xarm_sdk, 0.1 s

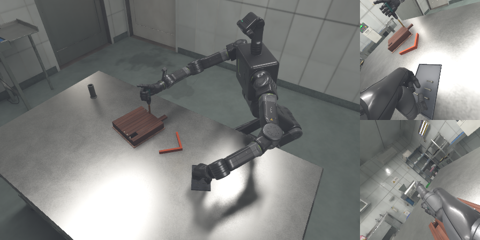R 705 162 224, 17 98 -1, 98 -17 4, 0, tips 66 95 80, 22 46 72, 5 44 72, -12 42 71, -29 46 72. L 444 593 23, -3 5 -100, -55 83 6, 6, tips 17 -32 107, 18 -62 108, 7 -44 74, -10 -40 66, -21 -39 60. Base. Camera 641 1258 1059, -9 -73 -68, -99 11 1
right.set_servo_cartesian([705.3, 162.3, 224.4, 111.3, -87.8, 148.7])
right.set_gripper_position(0)
right.move_thumb(65.9, 94.6, 79.9)
right.move_index(21.8, 46.4, 72.4)
right.move_middle(4.9, 44.2, 71.9)
right.move_ring(-11.6, 42.0, 71.3)
right.move_little(-29.0, 46.2, 72.4)
left.set_servo_cartesian([444.2, 593.3, 22.8, 176.7, 0.0, -146.4])
left.set_gripper_position(51)
left.move_thumb(17.4, -32.2, 106.6)
left.move_index(17.8, -62.0, 108.1)
left.move_middle(6.5, -43.7, 74.3)
left.move_ring(-10.0, -40.1, 65.8)
left.move_little(-20.9, -39.1, 59.5)
base.move(0.0, 0.0, 0.0)

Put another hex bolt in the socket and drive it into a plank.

right.set_servo_cartesian([706.4, 161.4, 216.7, 97.5, -88.4, 162.3])
right.move_thumb(64.3, 95.5, 80.0)
right.move_index(22.0, 47.0, 70.0)
right.move_middle(4.9, 45.2, 69.0)
right.move_ring(-11.7, 42.9, 68.9)
right.move_little(-29.1, 46.2, 71.0)
left.set_servo_cartesian([444.7, 593.5, 22.5, 176.7, 0.0, -146.4])
left.move_thumb(17.6, -32.3, 107.0)
left.move_index(17.5, -61.8, 107.9)
left.move_middle(6.5, -43.8, 74.5)
left.move_little(-21.5, -39.1, 59.0)
base.move(0.0, -0.1, 0.0)
